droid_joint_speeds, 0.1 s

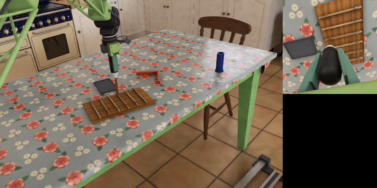R joints 1 51 74 0 54 48, 1029 -25 155, 1 -1 -100, -75 -66 0, 36. Torso joints 609. Base. Camera 28 -458 633, 83 26 -50, 25 -96 -7

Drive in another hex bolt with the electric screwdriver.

[0.00, 0.00, 0.00, 0.00, 0.00, 0.00, 1.00, 0.000, 0.000, 0.000, 0.00]
